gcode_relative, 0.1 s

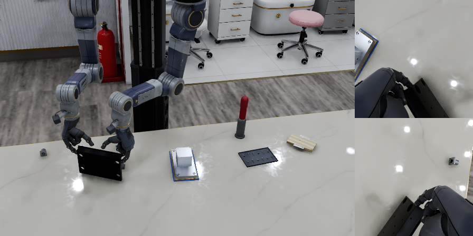R 406 -127 140, 2 63 -78, -3 -78 -63, 50, tips 15 4 124, 16 93 125, 6 44 74, -10 40 66, -22 39 60. L 410 -3 137, -1 -63 -78, 0 -78 63, 51, tips 15 -3 124, 14 -95 124, 6 -44 74, -10 -40 66, -21 -39 59. Base. Camera 1545 485 1149, -81 -17 -57, -22 98 2

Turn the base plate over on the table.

T1 G91 G1 X2.8 Y0.3 Z-1.5 A0.0 B0.0 C0.0 S34.6
T2 G91 G1 X3.0 Y0.5 Z-2.7 A0.0 B0.0 C0.0 S35.9
